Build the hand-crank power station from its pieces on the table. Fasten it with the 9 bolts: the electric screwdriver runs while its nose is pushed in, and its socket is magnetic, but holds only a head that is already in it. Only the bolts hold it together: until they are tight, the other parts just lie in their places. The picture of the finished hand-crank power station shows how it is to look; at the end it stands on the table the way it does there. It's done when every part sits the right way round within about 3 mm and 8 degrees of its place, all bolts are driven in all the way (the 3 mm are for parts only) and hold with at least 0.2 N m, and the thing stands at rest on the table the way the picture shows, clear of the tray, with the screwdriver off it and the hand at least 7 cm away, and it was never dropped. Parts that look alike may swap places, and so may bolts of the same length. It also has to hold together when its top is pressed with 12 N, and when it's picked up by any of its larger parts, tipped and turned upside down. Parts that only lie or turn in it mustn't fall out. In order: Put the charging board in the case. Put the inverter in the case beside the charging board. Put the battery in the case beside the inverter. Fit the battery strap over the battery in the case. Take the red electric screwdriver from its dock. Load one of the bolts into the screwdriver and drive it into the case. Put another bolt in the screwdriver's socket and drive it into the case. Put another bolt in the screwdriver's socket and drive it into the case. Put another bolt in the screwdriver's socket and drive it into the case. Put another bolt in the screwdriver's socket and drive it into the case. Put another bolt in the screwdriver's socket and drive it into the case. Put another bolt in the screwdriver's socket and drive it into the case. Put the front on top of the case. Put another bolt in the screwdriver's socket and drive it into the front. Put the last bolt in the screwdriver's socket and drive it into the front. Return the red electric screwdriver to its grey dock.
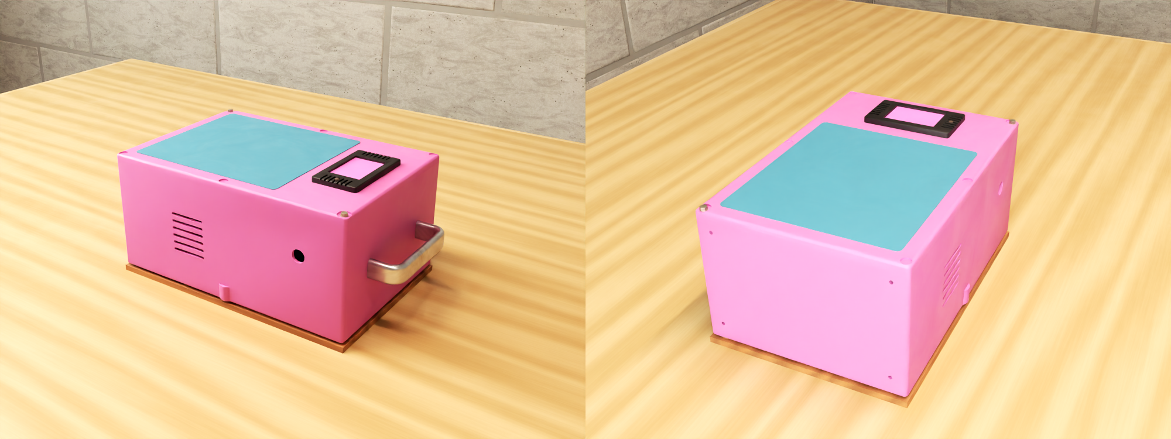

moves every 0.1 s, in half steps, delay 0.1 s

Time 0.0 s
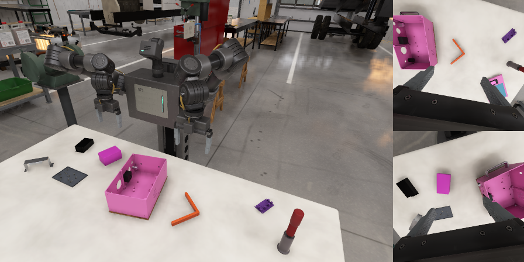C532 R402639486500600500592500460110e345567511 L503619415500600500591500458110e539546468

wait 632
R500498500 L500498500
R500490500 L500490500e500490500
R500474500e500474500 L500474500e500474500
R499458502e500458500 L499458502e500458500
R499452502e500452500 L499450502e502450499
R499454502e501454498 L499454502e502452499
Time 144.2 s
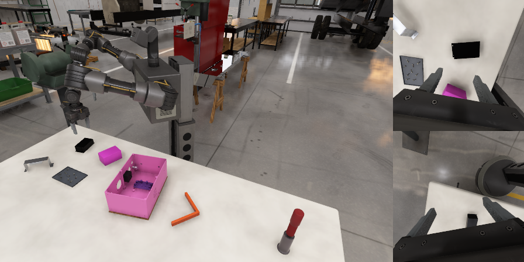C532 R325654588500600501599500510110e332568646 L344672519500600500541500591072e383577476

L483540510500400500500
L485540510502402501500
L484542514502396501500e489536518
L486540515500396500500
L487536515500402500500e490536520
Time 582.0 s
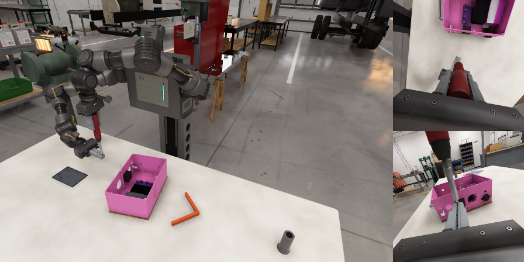C532 R395672462589516457456499410002e310626544 L395629463500600501469500405034e458549469

R502496501
R500496500
hold
R501498502
hold
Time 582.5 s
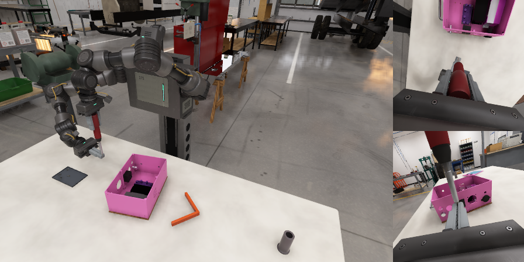C532 R395671462589516457456500410002e309626544 L395629463500600501469500405034e458549469

R499498504
R498498501
R498498499
R501498496
R505498497
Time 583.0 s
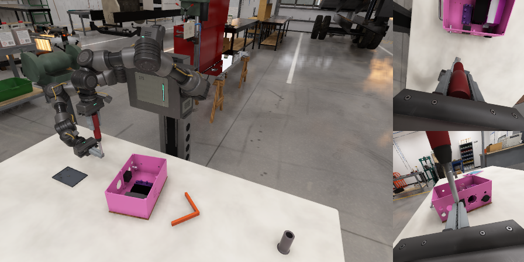C532 R395670462589516457456500410002e309626544 L395629463500600501469500405034e458549469

R506498500
R505500504
R500500506
R497500503 L498498499499504502500
R494500498 L502498501500510500500
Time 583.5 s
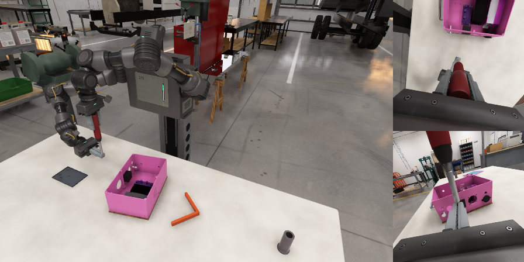C532 R395670462589516457456499410002e309626544 L395629463500600501469500405034e457549469

R497498495 L502498501500520500500
R503498497 L502498501500532500500
R504498499 L502500501500544500500
L503500503500552500500e505486512
L503498503500556500500
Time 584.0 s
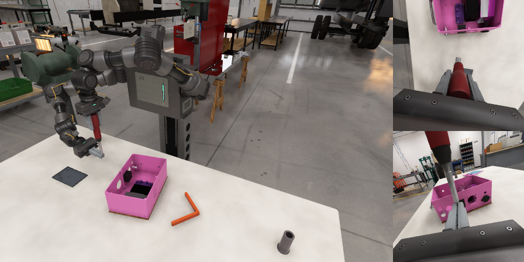C532 R395670462589516457456500410002e309626544 L395630462500600500448500415034e458548470

R499498502 L501496502500558500500
L499496502500558500500
L499498502500556500500
L501498502500556500500
L501498502500556500500
